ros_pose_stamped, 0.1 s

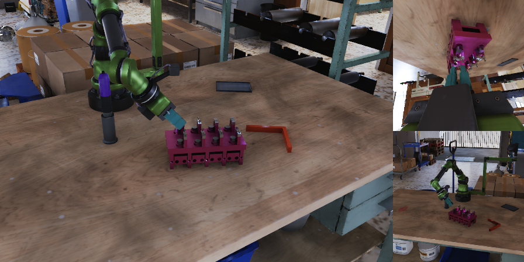R 501 -6 151, 3 65 -76, -100 6 2, 11. Camera 1270 -463 631, -72 49 -49, 55 84 2
pose: {position: {x: 0.5009, y: -0.0059, z: 0.1511}, orientation: {x: -0.640, y: 0.687, z: 0.242, w: 0.245}}
gripper: {position: 0.0110}

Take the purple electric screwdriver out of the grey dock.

pose: {position: {x: 0.4898, y: -0.0080, z: 0.1604}, orientation: {x: -0.636, y: 0.705, z: 0.258, w: 0.180}}
gripper: {position: 0.0510}
